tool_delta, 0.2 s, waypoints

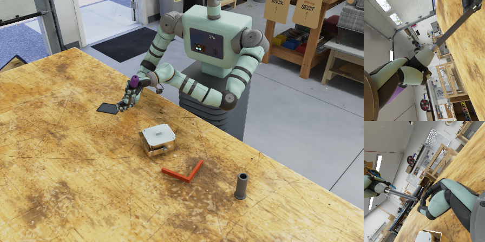R -248 877 1235, 54 -27 -80, -83 0 -56, 0, tips 15 33 90, 16 43 92, 6 36 59. L -222 750 1131, -36 36 -86, 91 33 -25, 0, tips 30 -55 86, 16 -30 59, 5 -29 59. Base. Camera 1026, 0 61 79, 100 0 0

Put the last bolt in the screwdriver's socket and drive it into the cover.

R500500500500500500500t500500500i500498499m500500501 L498500500500500500500t498494496i501491484m500491490 B500501500
